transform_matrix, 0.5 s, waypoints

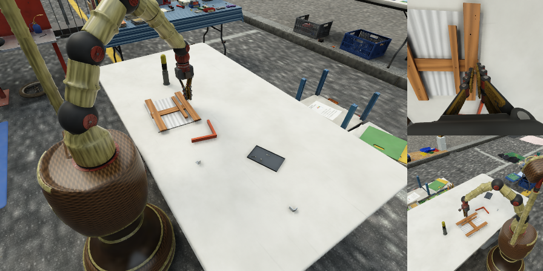R 585 257 72, 2 -9 -100, 100 -2 2, 6. Base. Camera 78 -775 814, 38 63 -68, 86 -52 -1
matrix: 0.021 1.000 0.022 0.585 0.996 -0.019 -0.092 0.257 -0.092 0.023 -0.995 0.072; gripper: 0.006
base: 0.000 0.000 0.000

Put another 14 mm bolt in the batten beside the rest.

matrix: 0.027 0.999 0.020 0.584 0.993 -0.024 -0.115 0.258 -0.115 0.023 -0.993 0.056; gripper: 0.000
